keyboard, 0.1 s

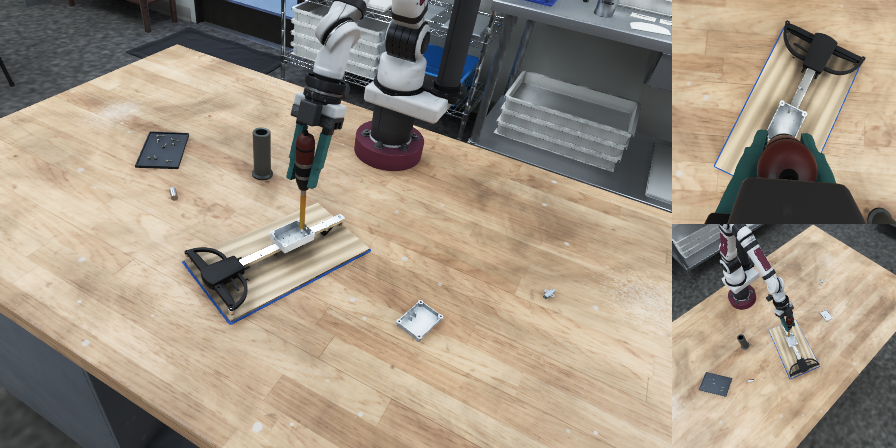R -18 520 719, -18 93 -30, -86 0 51, 32. Camera 1448, 5 66 75, 100 -8 0

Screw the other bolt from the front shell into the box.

> f1 x32
